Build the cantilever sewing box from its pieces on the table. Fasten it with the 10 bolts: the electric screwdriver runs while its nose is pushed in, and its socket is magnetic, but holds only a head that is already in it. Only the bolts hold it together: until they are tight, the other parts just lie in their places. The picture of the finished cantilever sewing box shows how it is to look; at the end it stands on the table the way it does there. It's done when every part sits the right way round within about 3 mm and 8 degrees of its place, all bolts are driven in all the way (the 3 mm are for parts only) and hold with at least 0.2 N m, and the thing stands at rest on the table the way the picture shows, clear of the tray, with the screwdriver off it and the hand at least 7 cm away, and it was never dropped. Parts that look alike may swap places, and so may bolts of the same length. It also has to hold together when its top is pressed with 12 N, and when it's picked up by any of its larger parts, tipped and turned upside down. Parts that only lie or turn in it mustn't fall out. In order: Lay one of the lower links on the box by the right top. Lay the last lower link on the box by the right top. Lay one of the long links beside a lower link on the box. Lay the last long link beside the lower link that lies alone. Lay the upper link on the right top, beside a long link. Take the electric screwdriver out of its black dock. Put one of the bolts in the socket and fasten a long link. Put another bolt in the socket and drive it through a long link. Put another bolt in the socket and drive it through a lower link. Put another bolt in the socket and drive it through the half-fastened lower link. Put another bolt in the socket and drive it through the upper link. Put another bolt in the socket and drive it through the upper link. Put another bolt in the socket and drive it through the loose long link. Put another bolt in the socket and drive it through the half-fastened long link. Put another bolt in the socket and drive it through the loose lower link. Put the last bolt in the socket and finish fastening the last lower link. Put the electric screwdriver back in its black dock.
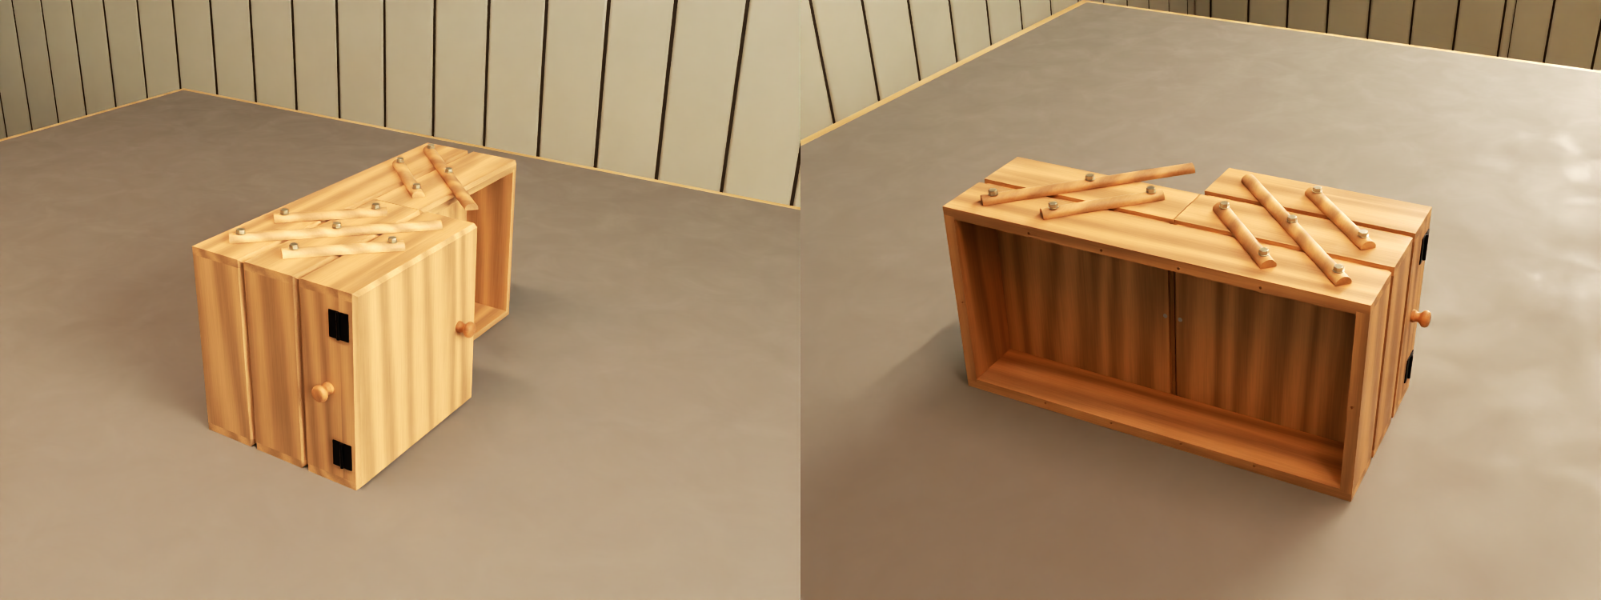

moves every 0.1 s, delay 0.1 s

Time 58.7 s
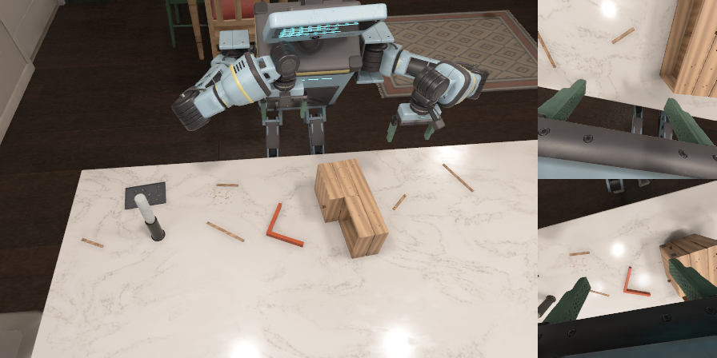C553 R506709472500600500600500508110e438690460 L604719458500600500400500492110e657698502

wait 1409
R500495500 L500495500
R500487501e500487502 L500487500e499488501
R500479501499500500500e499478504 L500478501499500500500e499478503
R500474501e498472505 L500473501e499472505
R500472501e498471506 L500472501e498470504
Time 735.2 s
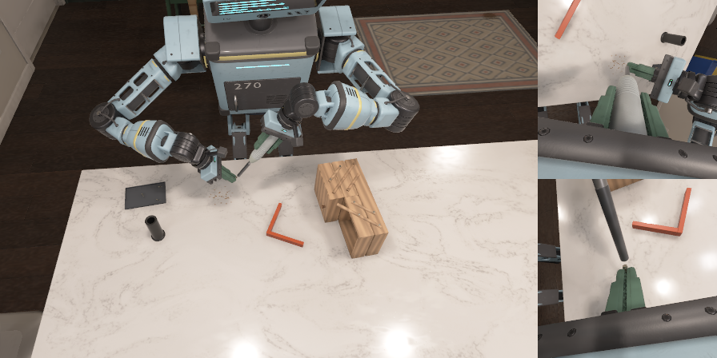C553 R465750441560580505509500400002e365715474 L489714443446584495416446493032e590692461

R502496499
R502497499
R502498500
R502498501
R501498501
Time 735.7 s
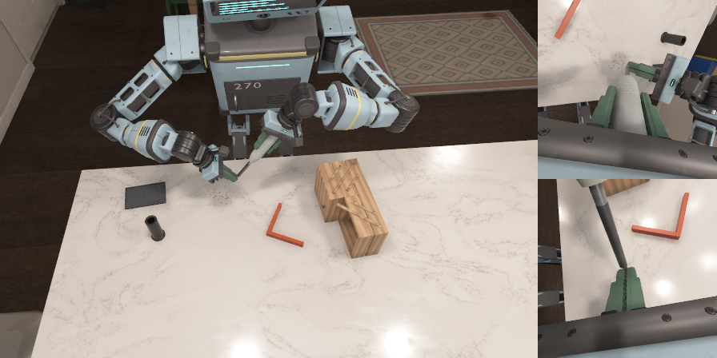C553 R466748441560580505509500400002e366715473 L489714443446584495416446493032e590692461

R500498500
R499498500500500498500
R500498500500500495500
R501499500501500492500
R503499500501500489500 L500500500501500500500
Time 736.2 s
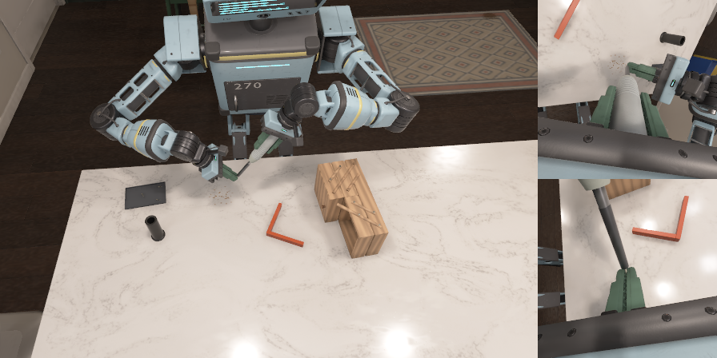C553 R467747441562578506509500400002e365715474 L489714443446584495417445493032e590692461

R504498500500500489500
R504495500500500493500
R504494500500500496500
hold
R503498501 L499502501500500500500
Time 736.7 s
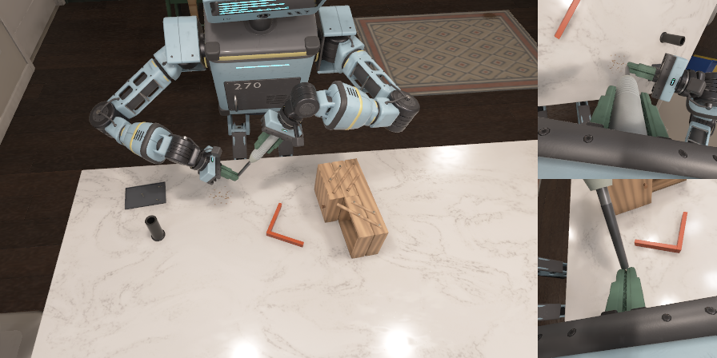C553 R468747441573569506509500400002e363717478 L489713443446584495417445492032e590692461

R501499501
R500501501
R499502500
R499502500
hold
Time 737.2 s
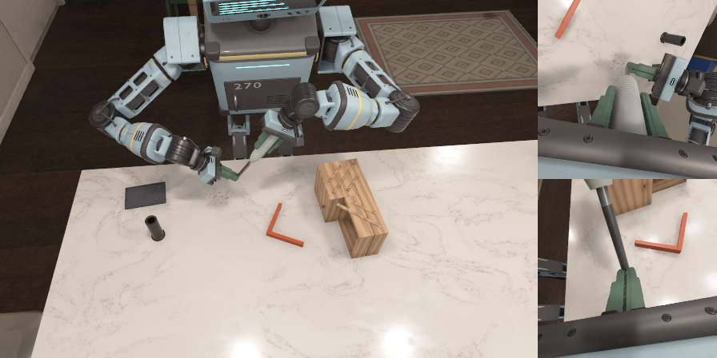C553 R468747441573568506509500400001e363717479 L489714443446584495416446492032e590692461

hold
hold
hold
hold
hold
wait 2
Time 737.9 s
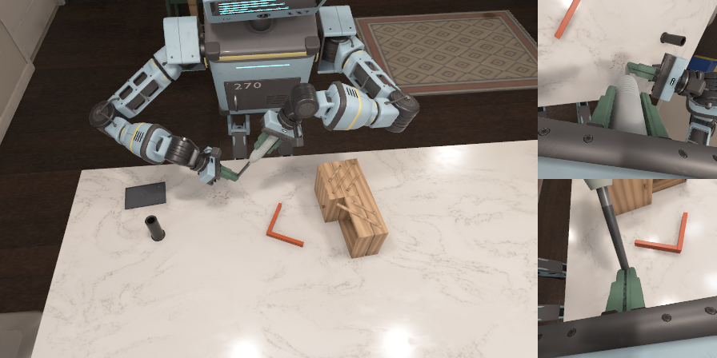C553 R467747441573568506509500400002e363717479 L489714443446584495416446492032e590692461

hold
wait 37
R500500500500500500514
R500501500500500500507
hold
R499501500 L500498500
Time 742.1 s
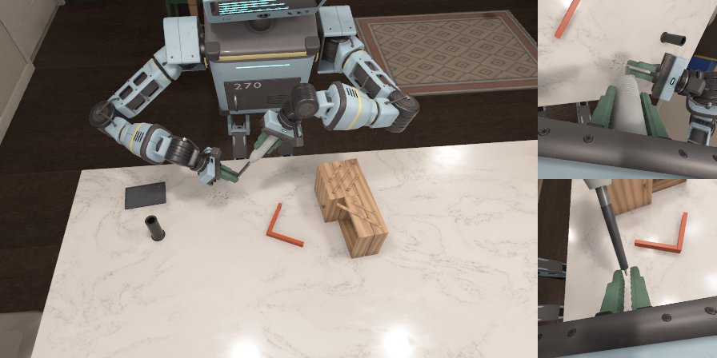C553 R467748441573568506509500400007e363717479 L489714443446584495416446492032e590692461

R499502500 L501497500
R497504500501501500500 L504496501
R494506500502502501500 L509494502500500499500
R488509500505505502500 L517493502499500497500
R484511501509510504500 L526492502499499496500
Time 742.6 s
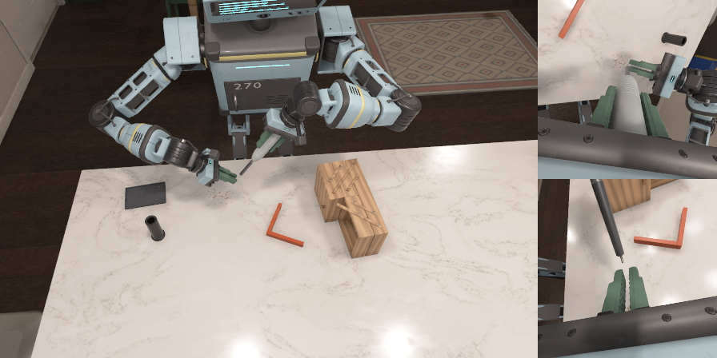C553 R465750441573568506507502400007e362717480 L491712443447585495416447492032e591691462

R479512501514516507500 L534493503499499495500e523489514
R475512501519521510500 L540494504498499493500
R473512502522525511500 L546494504498499492500
R472511502522528512500 L550494503498499491500
R470510502522530512500 L551493503498499491500
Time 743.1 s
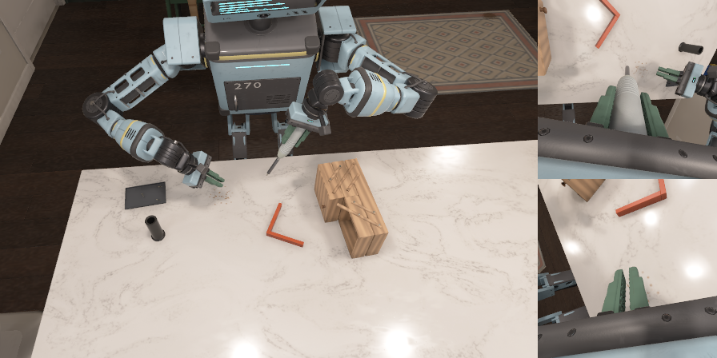C553 R452756441563577504468531410007e357713485 L512709445458590491410457492032e603686470

R469509502521531512500 L550492503497499491500
R468510502520532512500 L551492504497499491500e526489528
R469510502519532512500e492487507 L551493505498499491500
R470510502518533512500 L551494506498499491500
R470509502516535512500 L551492504498499491500
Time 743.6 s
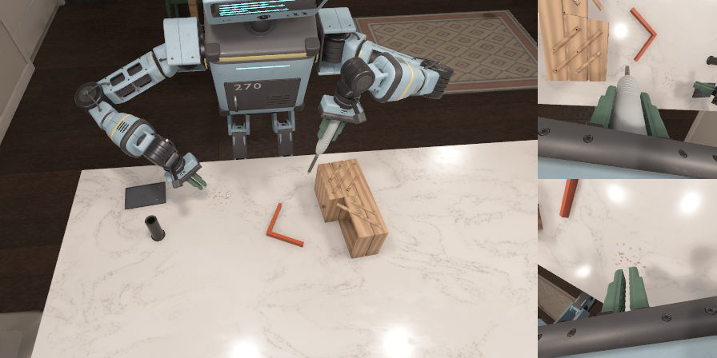C553 R436761442547588503419544460007e352707490 L540705447474595486404472492032e618682484

R470512504515535511500 L546496503499499491500
R470510503513535511500 L538498502498499492500
R470510502512536511500 L527501502498499495500
R470511502511536511500 L518502502499499497500
R470510501509537511500 L510502501
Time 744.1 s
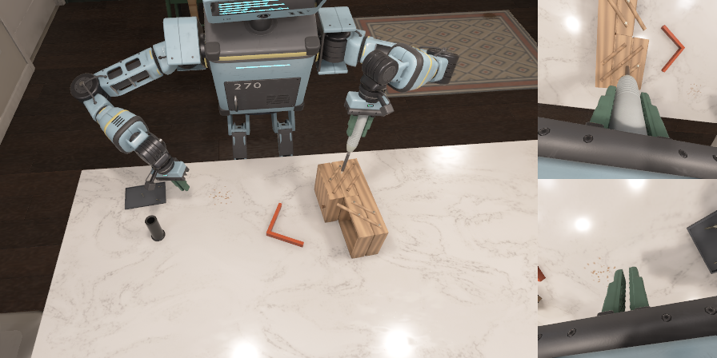C553 R419767444529596501409527531007e348702495 L560705449486597482402484491032e626681499

R470509501508537511500 L503502500500500499500
R470509502507538511500
R470510502505538511500
R472510502503535510500
R475510503502531509500
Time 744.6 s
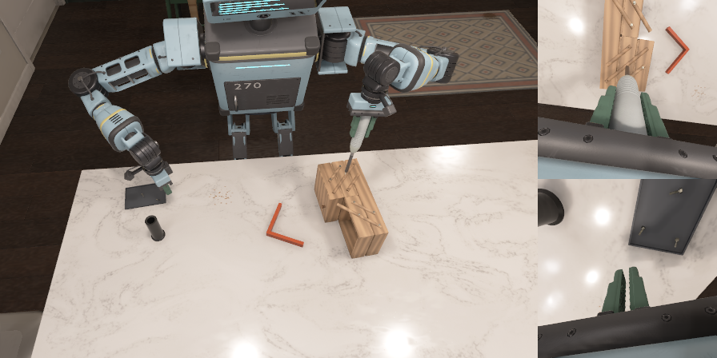C553 R403773444510600499449506586007e346699499 L562706449488598482401486491032e627681500

R479509502501525507500
R485508501501518505500
R491506501501511503500
R496503501500505501500
R499501500
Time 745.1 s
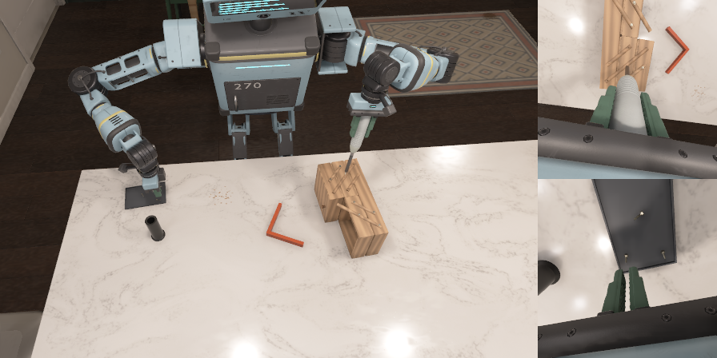C553 R395777445500600500482500598007e346699500 L562706449488598482401486491032e627681500

R500501500
hold
hold
hold
hold
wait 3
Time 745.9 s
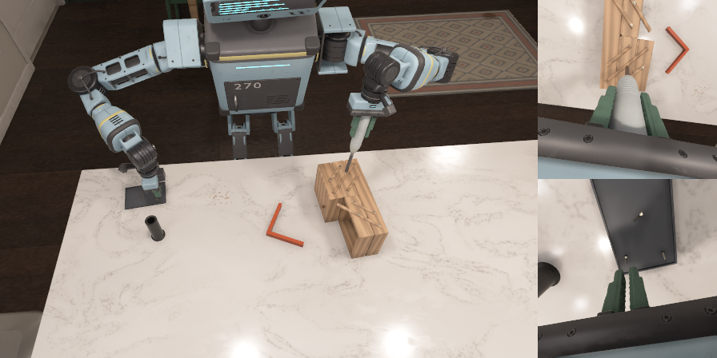C553 R394777445500600499482500598007e346699501 L562706449488598482401486491032e627681500

hold
hold
hold
hold
hold
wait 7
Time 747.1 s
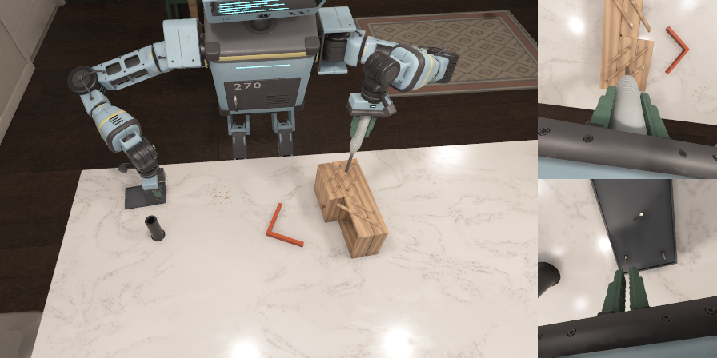C553 R394777445500600499482500598007e346699501 L562706449488598482401486491032e627681500

hold
hold
hold
hold
hold
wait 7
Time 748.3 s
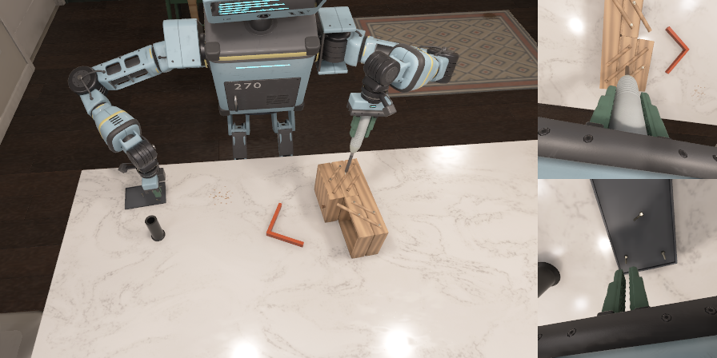C553 R394777445500600499482500598007e346699501 L562706449488598482401486491032e627681500

hold
hold
hold
hold
hold
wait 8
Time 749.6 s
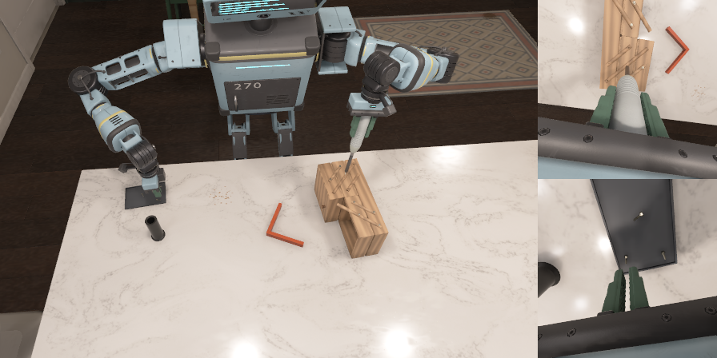C553 R394777445500600499482500598007e346699501 L562706449488598482401486491032e627681500

hold
hold
hold
hold
hold
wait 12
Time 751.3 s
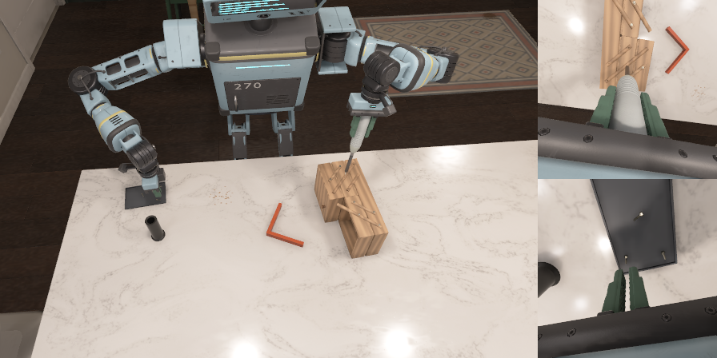C553 R394777445500600499482500598007e346699501 L562706449488598482401486491032e627681500

hold
hold
hold
hold
hold
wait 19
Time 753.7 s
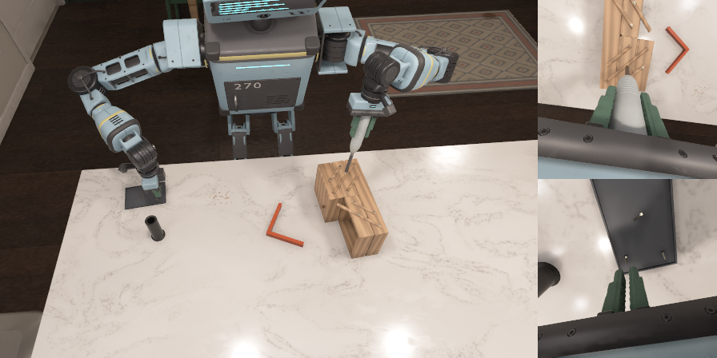C553 R394777445500600499482500598007e346699501 L562706449488598482401486491032e627681500

hold
hold
hold
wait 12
L500500500
L500502500
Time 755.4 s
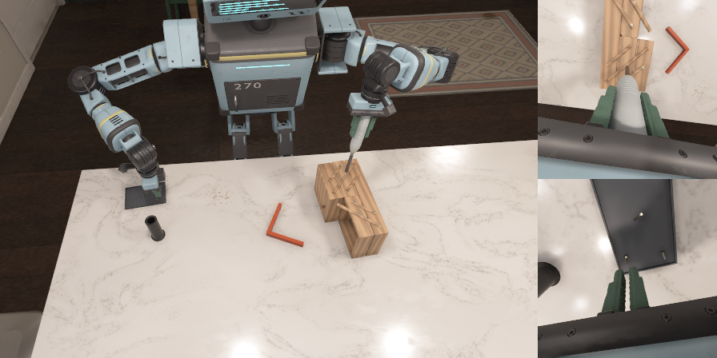C553 R394777445500600499482500598007e346699501 L562706449488598482401486491032e627681500

L500504500
L500505500
L500505500
L500505500
L500504500
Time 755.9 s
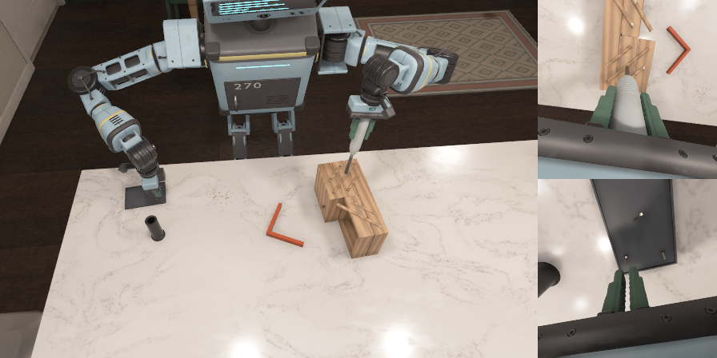C553 R394777445500600499482500598007e346699501 L562708449488598482401486491032e627682501

L500504500
hold
L500501501
hold
L500499500501500499500
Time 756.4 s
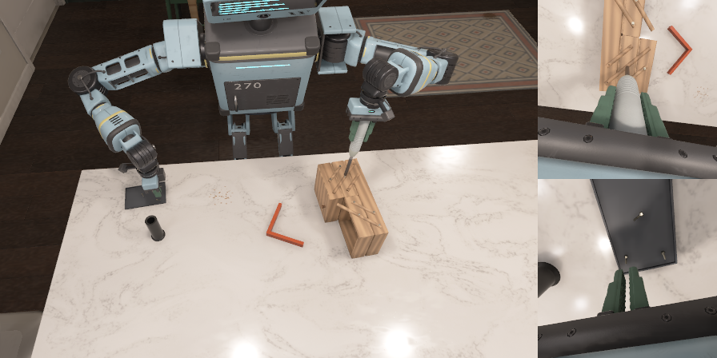C553 R394777445500600499482500598007e346699501 L562710449488598482401486491032e627683501

L498499498503500498500
L496499496504500497500
L495500494505500496500
L494500493506500496500
L494499492507500496500e488494479
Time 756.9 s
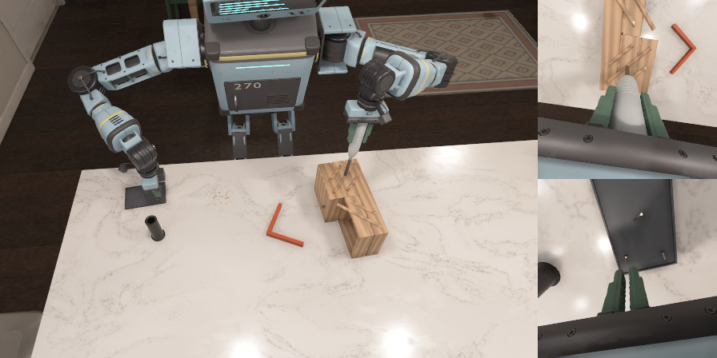C553 R394777445500600499482500598007e346699500 L560710447491599487401490490032e624683496

L495498492506500496500
L494497493506500496500e489491484
L494498493505500496500
L496499495503500497500e493491491
L499502498502500499500
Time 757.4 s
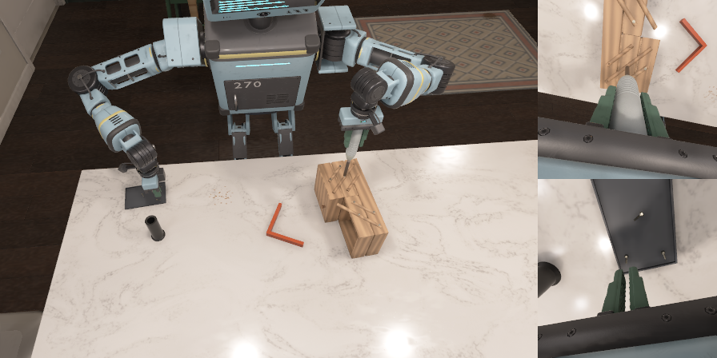C553 R394777445500600499482501598007e346698501 L557710443499600498401499490032e618679486

L500499499e501493501
hold
hold
hold
hold
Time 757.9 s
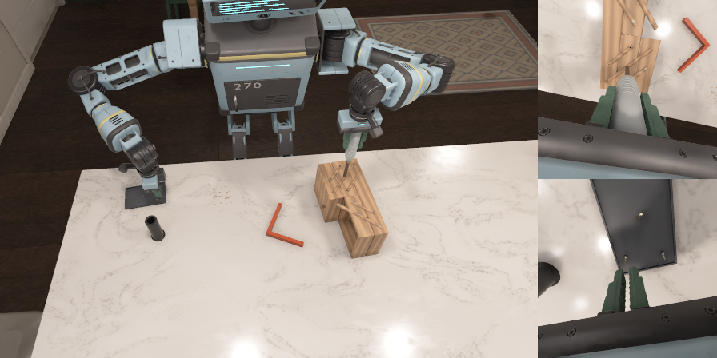C553 R394777445500600499482501598007e346699501 L557710442500600500401500490032e618677485

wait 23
L500500500
L500502500
L500504500
L500505500
hold
hold
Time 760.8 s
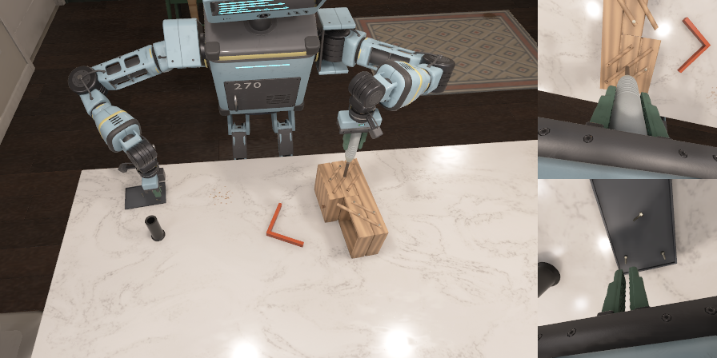C553 R394777445500600499482501598007e346699501 L557711442500600500401500490032e618677485

hold
L500504500
hold
hold
hold
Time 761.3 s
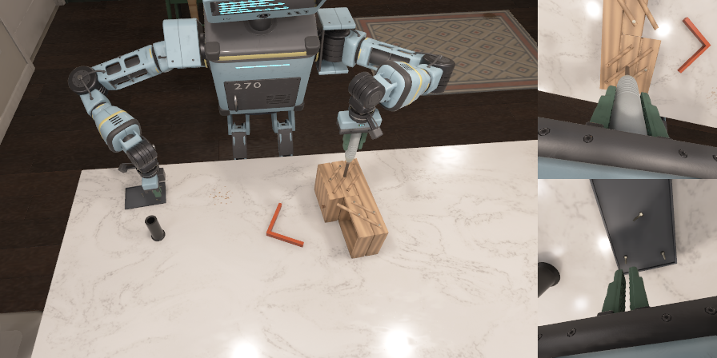C553 R394777445500600499482500598007e346699500 L557711442500600500401500490032e618677485

L500504500
hold
hold
L500504500
hold
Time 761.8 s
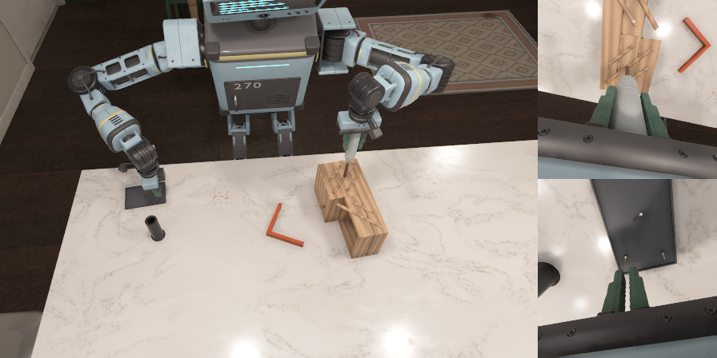C553 R394777445500600499482500598007e346699500 L557711442500600500401500489032e618677485

hold
L500504500
hold
hold
L500504500
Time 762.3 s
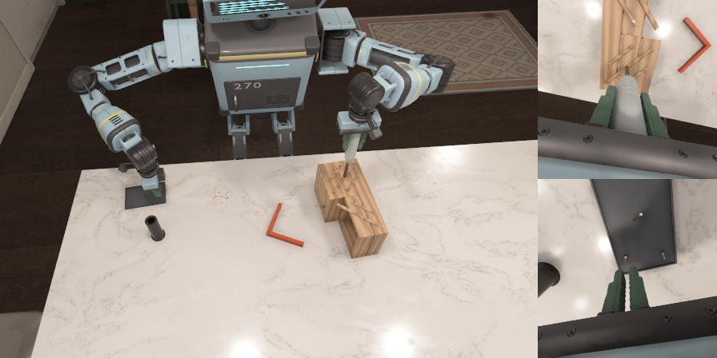C553 R394777445500600499482500598007e346699500 L557712442500600500401500489032e618677485

hold
L500504499
hold
L500504500
hold
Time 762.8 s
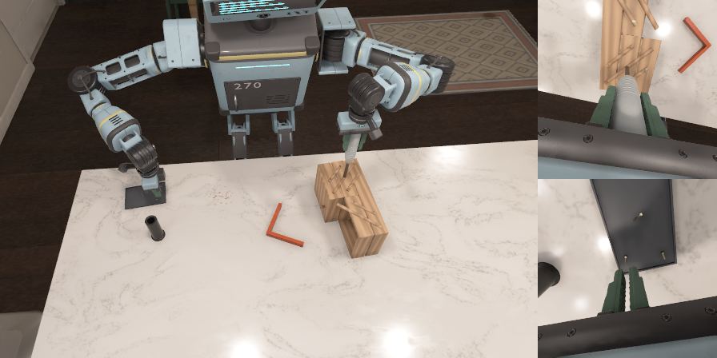C553 R394777445500600499482501598007e346699501 L557712442500600500401500489032e618677485

L500504500
hold
L500505500
hold
hold
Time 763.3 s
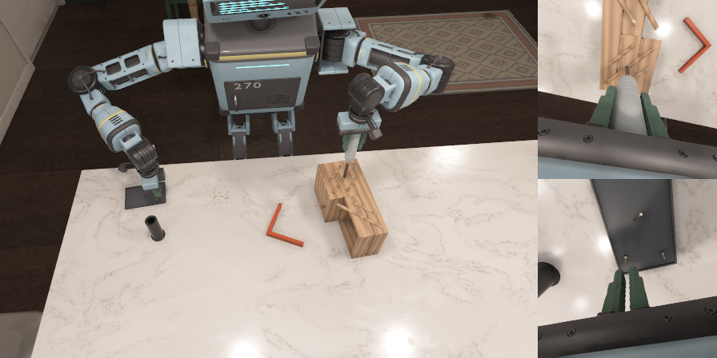C553 R394777445500600499482501598007e346699501 L557712442500600500401500490032e618678485

hold
hold
hold
hold
hold
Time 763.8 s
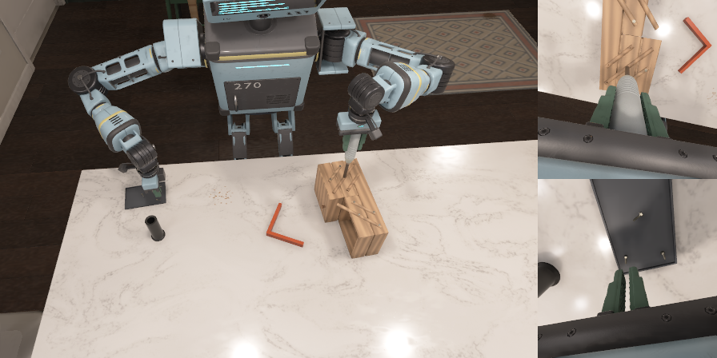C553 R394777445500600499482500598007e346699501 L557712442500600500401500490032e618678485

L500504499
L500505499
hold
L500504500
hold
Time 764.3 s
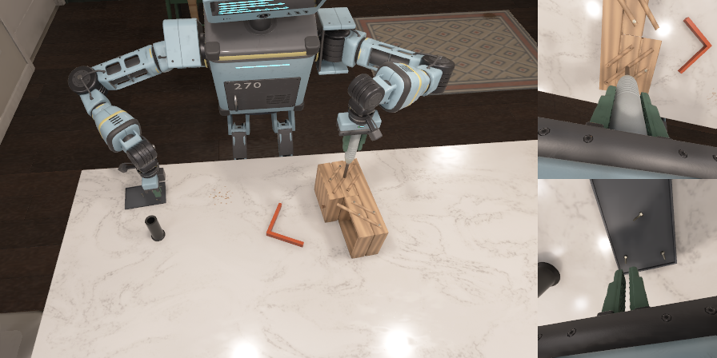C553 R394777445500600499482501598007e346699501 L557713442500600500401500489032e618678485

L500504500
hold
hold
hold
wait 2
Le487558485
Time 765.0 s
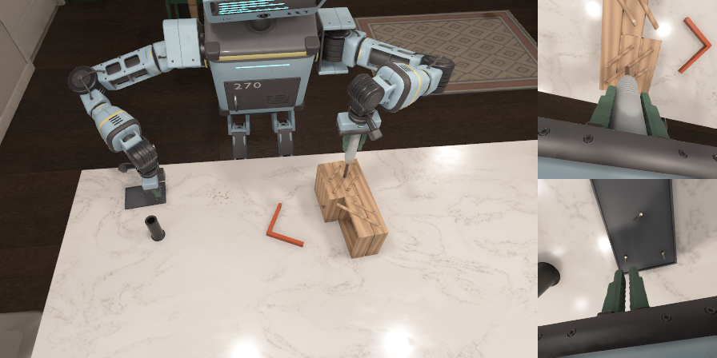C553 R394777445500600499482501598007e346699500 L557713442500600500401500489032e618678485

hold
hold
hold
hold
hold
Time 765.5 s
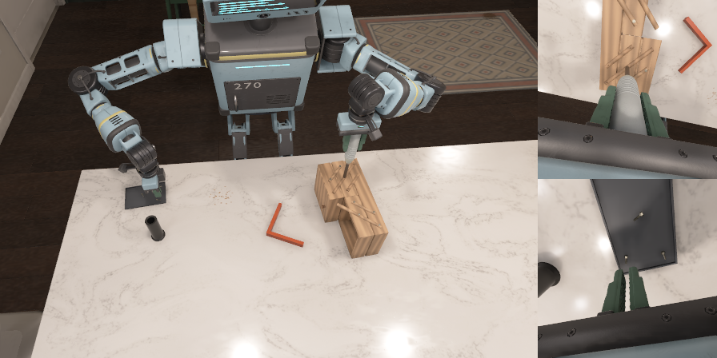C553 R394777445500600499482500598007e346699500 L557713442500600500401500490032e614692481

hold
hold
hold
hold
hold
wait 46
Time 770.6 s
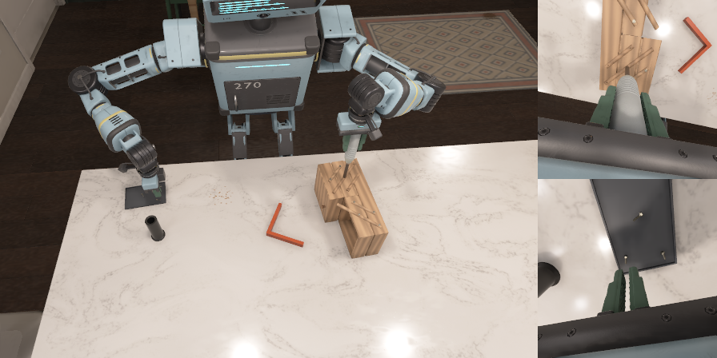C553 R394777445500600499482501598007e346699500 L557713442500600500401500490032e614692481

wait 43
R498500500500503500500 L500492499500497500500e501490500
R496500501500506500500 L500478499500495500500e501477499
R492499501500512500500 L494475499500498501500e500474498
R488498502500519500500 L486480500500503503500e497478496
R482497503500528500500 L476488501499504506500e496482495
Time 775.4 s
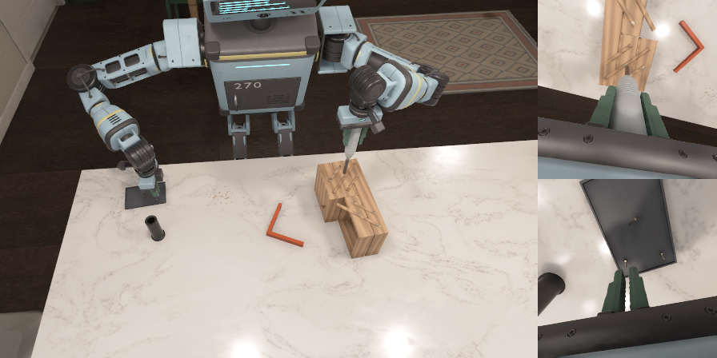C553 R392777446500600499496501600007e345697502 L555705442499600500401499487032e614684480

R478497504500534500500 L467493501499502509500e495483495
R478498505500534500500 L459499502499501511500e493486493
R479498504500532500500 L452502502498500512500
R484502504501526500500 L448507502499500513500
R489502502500519500500 L447505500499501514500e483508484
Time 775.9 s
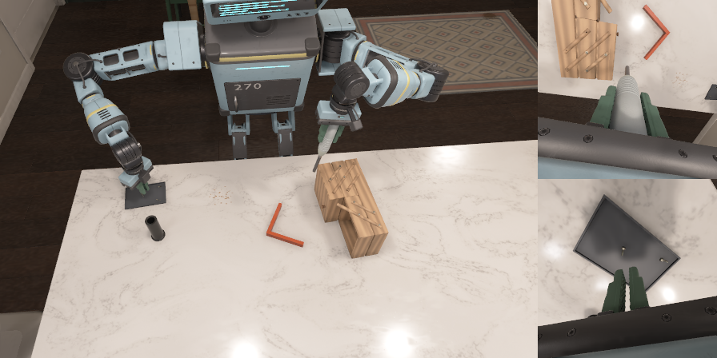C553 R381775448500600500553501585007e343691507 L534704443480598498402480490032e610677476

R494504502500511500500 L448506500499501514500
R497502501500505500500 L448507501499500514500e480517483
L449509503499500513500
R500500500 L450508503498500513500
L456508502499500511500
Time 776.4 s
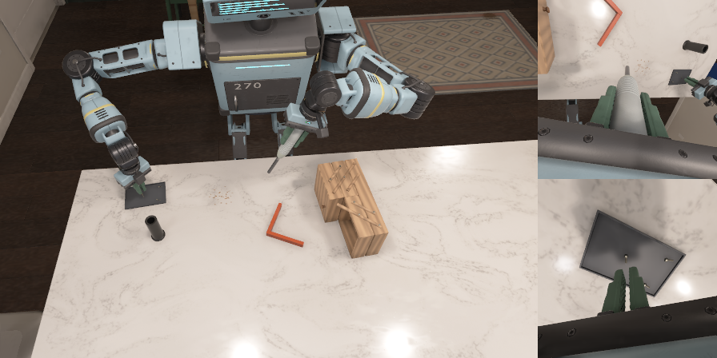C553 R379777448500600500565500576007e343689508 L506708443457590496410457491032e600684467

L463509501499500509500
L472508500499500507500
L481508499500500505500
L489506499
L494504499
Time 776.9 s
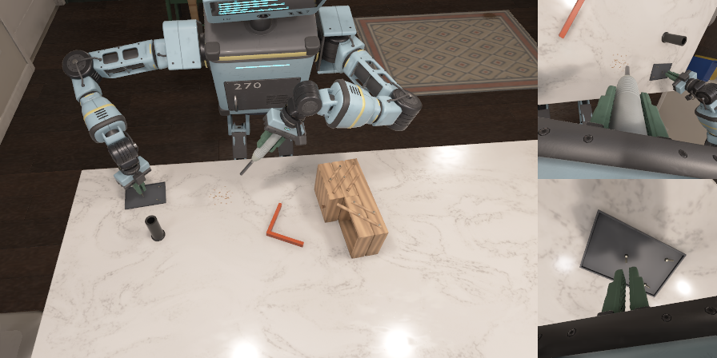C553 R379777448500600500564500576007e343689508 L490713443446584495416446492032e591691462

L497502500
hold
hold
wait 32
R500501500
R500503500
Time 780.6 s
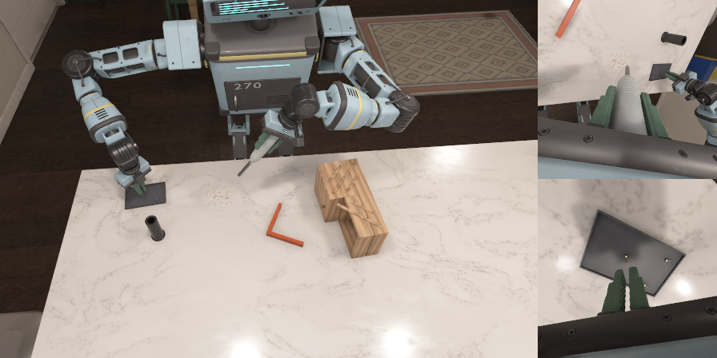C553 R379777448500600500564500576007e343689508 L489714443446584495416446492032e590692461

R500507500
R500511500
R499514500
R499515500
R500513500
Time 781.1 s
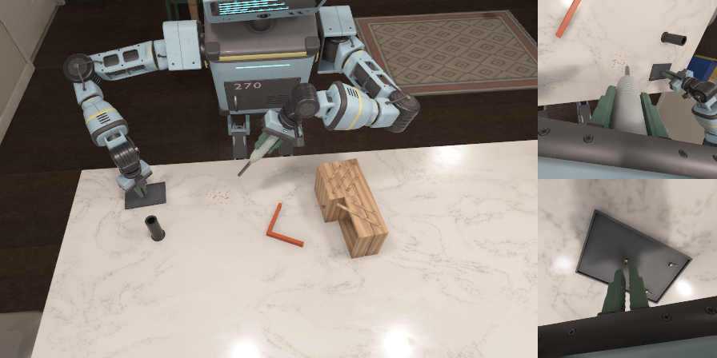C553 R378782448500600500564500576007e343692507 L489714443446584495416446492032e590692461

R500510500
R499508500
R499505500
R500503500
hold
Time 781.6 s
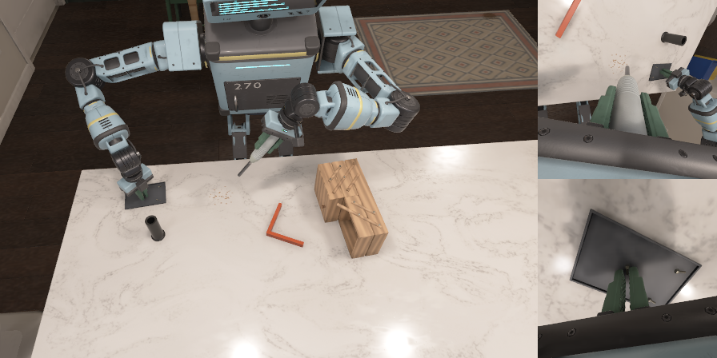C553 R378786448500600500564500576008e344694506 L489714443446584495416446492032e590692461

R500501500500501500492
hold
hold
hold
hold
hold
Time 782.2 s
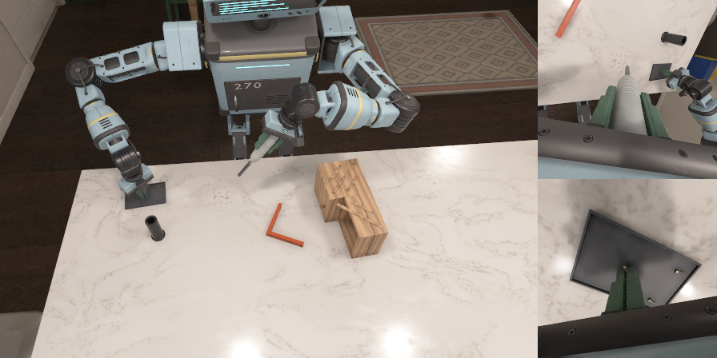C553 R378786448500600500565500576002e344694506 L489714443446584495416446492032e590692461

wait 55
R499500500
R499497500
R499493500
R501488500
R503485499500497500500
